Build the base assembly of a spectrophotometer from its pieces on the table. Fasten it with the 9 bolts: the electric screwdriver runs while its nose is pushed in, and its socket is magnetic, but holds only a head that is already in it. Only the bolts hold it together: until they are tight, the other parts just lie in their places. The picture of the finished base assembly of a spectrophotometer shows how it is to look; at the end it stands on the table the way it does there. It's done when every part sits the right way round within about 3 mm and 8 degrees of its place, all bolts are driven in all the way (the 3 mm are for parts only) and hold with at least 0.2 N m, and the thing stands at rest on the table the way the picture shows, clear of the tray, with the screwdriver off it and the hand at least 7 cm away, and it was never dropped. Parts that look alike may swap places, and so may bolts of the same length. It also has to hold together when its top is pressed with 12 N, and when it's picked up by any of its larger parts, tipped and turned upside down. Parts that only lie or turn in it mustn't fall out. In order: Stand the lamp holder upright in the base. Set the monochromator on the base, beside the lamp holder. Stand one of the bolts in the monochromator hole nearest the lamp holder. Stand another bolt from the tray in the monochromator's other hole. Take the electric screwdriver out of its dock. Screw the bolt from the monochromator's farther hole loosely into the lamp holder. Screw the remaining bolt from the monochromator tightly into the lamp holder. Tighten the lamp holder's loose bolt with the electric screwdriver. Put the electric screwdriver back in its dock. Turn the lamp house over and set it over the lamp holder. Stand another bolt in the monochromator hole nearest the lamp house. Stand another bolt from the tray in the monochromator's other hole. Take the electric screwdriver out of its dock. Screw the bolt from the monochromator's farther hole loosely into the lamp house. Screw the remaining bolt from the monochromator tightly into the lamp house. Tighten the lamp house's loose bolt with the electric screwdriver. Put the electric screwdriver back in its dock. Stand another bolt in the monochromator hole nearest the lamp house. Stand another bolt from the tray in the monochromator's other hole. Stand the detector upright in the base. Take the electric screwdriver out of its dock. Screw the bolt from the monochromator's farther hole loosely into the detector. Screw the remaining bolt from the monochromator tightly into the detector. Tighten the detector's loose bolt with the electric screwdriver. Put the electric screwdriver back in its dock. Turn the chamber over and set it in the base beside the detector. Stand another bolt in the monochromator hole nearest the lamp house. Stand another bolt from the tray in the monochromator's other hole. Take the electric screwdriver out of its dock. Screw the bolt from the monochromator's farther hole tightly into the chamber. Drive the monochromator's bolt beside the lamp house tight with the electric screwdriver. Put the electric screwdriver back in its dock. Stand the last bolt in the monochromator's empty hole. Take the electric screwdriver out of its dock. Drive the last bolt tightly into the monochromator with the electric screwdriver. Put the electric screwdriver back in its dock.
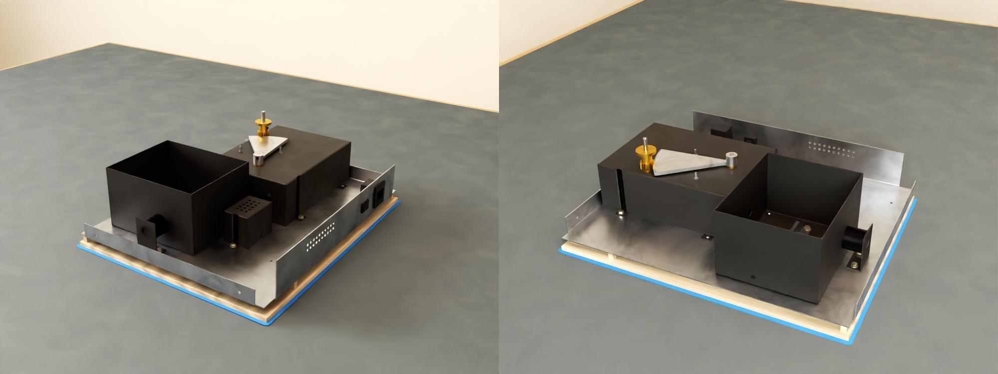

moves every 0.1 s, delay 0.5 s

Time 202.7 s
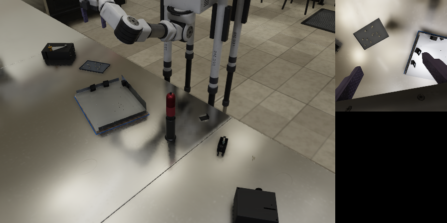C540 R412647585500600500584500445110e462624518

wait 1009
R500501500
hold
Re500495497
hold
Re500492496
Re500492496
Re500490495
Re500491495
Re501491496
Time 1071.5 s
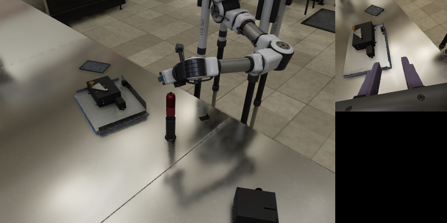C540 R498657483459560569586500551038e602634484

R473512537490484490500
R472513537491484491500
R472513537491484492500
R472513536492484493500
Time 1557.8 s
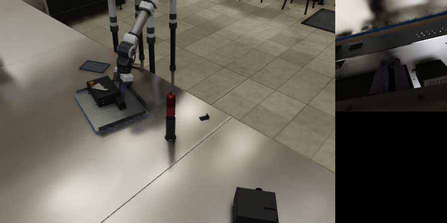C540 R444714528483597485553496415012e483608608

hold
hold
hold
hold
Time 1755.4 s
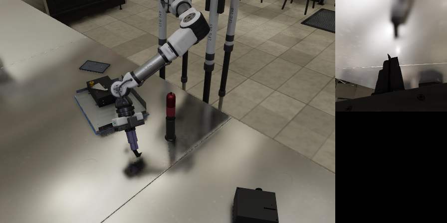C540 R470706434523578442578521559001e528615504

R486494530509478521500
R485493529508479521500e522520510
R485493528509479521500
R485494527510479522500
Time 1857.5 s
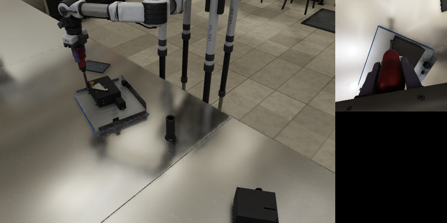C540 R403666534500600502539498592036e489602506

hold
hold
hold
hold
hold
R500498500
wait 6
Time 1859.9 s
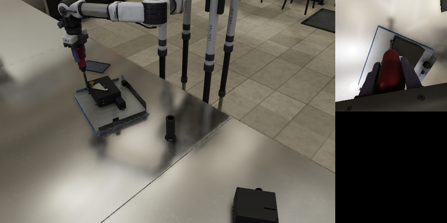C540 R403666534500600502539498592036e489602506

hold
hold
hold
hold
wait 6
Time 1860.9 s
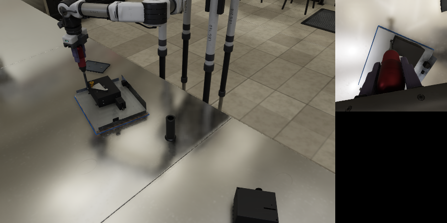C540 R403666534500600502539498592036e489602506

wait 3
R500497500
R499493499
R500486497
R502480495
R507474490
R512471486
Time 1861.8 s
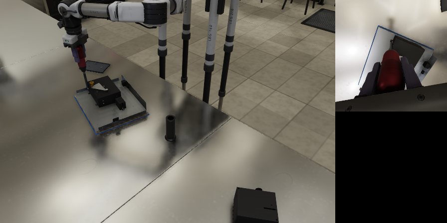C540 R403666534500600502539498592036e489602506

R517477480
R519484475499500500500
R521493472
R523500471
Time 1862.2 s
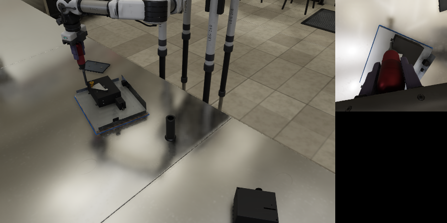C540 R403661533501600502539498592036e490600507

R525505470
R526507470499500500500
R526508470
R525508469
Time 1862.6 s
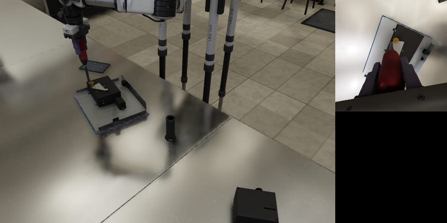C540 R410652524500600501539499592036e498596506

R525509470
R525509471499500500500
R526507470
R526506471
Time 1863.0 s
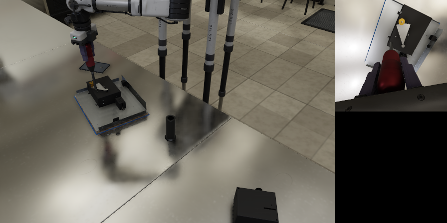C540 R421653511500600501539499592036e511597505

R524506472
R521505475
R515503482499500500500
R510501489
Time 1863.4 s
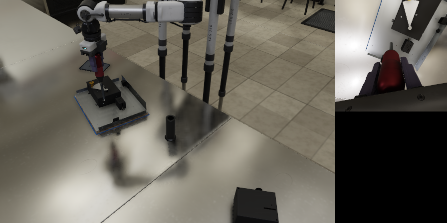C540 R432658498500600500539500592036e522601506

hold
R501499499
hold
R500499500
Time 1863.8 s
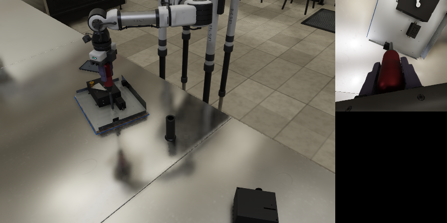C540 R442661486500600500539500592036e531603507

hold
hold
hold
hold
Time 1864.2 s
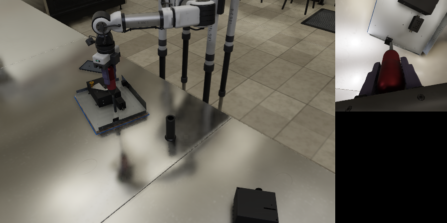C540 R445661483500600499539501592036e533603507

hold
hold
hold
hold
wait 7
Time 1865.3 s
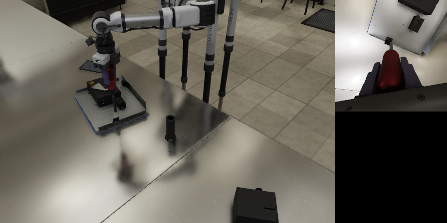C540 R445662483500600499539501592036e533603507

hold
hold
hold
hold
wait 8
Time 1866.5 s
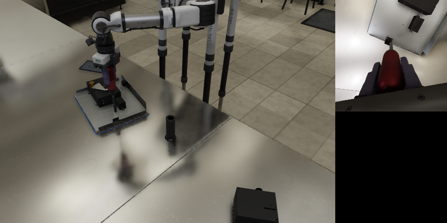C540 R445662483500600499539501592036e533603507

hold
hold
hold
hold
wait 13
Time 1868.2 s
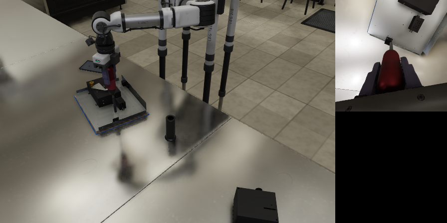C540 R445662483500600499539501592036e533603507

hold
hold
hold
hold
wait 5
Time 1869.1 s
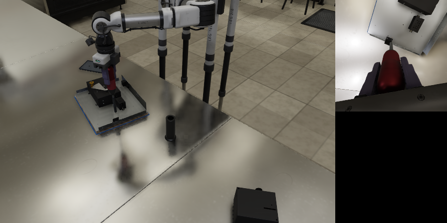C540 R445662483500600499539501592036e533603507

hold
hold
hold
hold
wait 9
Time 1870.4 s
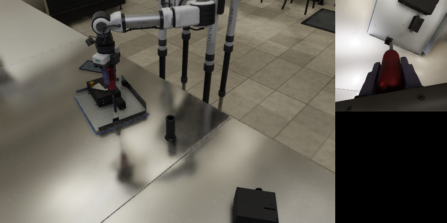C540 R445662483500600499539501592036e533603507

hold
hold
hold
hold
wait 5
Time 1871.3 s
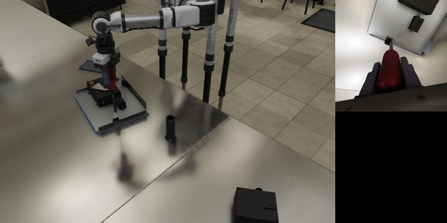C540 R445662483500600499539501592036e533603507

hold
hold
hold
hold
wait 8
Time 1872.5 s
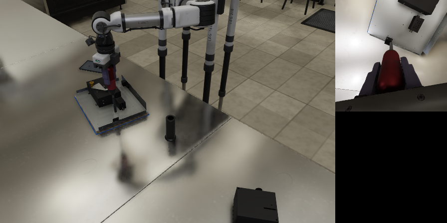C540 R445662483500600499539501592036e533603507

hold
hold
hold
hold
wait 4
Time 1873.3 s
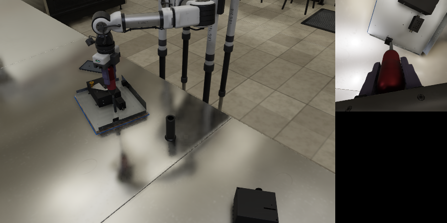C540 R445662483500600499539501592036e533603507

hold
hold
hold
hold
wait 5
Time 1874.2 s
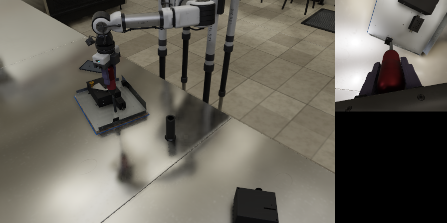C540 R445662483500600499539501592036e533603507

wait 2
R501499501
R502499501
R503499501
R503499502501500500500
R503499502
R502499501
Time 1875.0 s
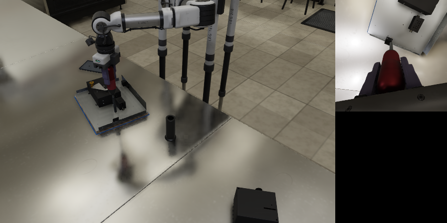C540 R445662483500600499539501592036e533603507

R501499501
hold
hold
hold
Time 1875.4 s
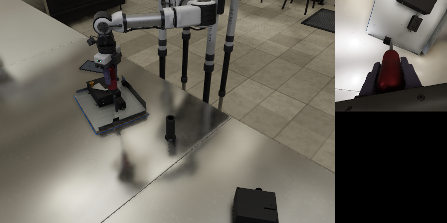C540 R446662484500600499539501592036e534604508

hold
hold
hold
hold
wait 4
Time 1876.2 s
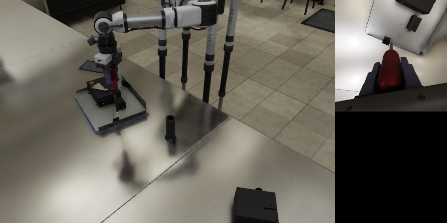C540 R447662484500600500539500592036e534604508

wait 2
R500499500
R500501500e499505500
R500504500
R500506500
R500506500e499508500
R500508501
R500509500e500512500
R500510500
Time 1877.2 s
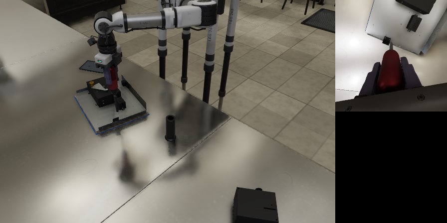C540 R447662484500600499539501592036e534605508

R500511500e499512500
R500509500
R500508500e500511500
R500506500
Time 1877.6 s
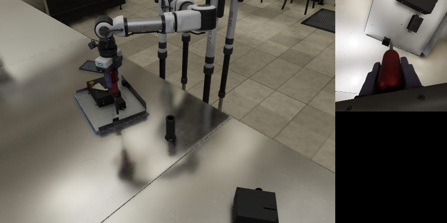C540 R447666484500600500539500592036e534608508

R500506501
R500504500
hold
R500499500
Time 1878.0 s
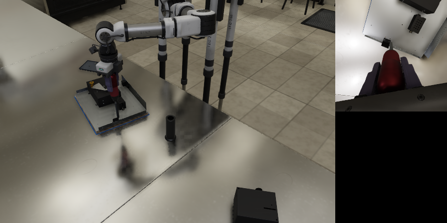C540 R447671484500600500539500592036e534613508

hold
hold
hold
hold
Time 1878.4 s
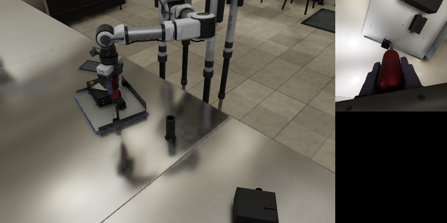C540 R446673484500600499539501592036e534615507

hold
hold
hold
hold
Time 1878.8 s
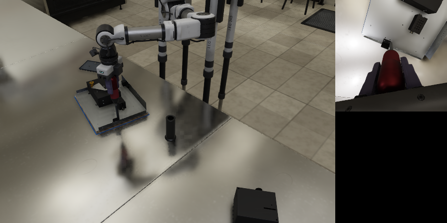C540 R446673484500600500539500592036e534615507

hold
hold
hold
hold
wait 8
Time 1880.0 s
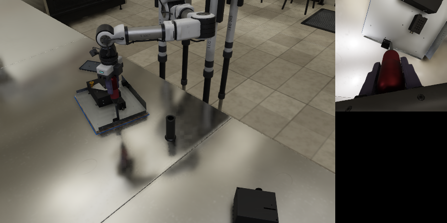C540 R446673484500600499539500592036e534615507

hold
hold
hold
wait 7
R500498500
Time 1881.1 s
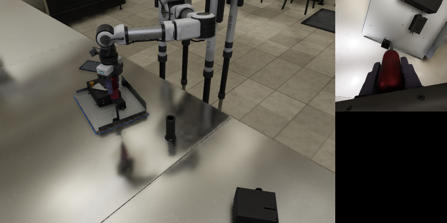C540 R446673484500600499539500592036e534615507

R500496500
R500494500
R500495500
R500497500
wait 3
